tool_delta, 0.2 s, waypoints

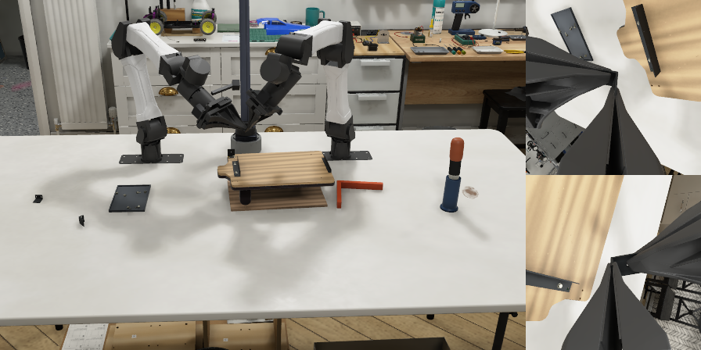R -51 635 1579, 70 55 -46, 44 -84 -33, 1. L -28 623 1564, -63 77 -2, 69 55 -47, 1. Camera 835, 0 44 90, 100 0 0

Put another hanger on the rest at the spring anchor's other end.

R500498500501500500515 L500501501499500500499
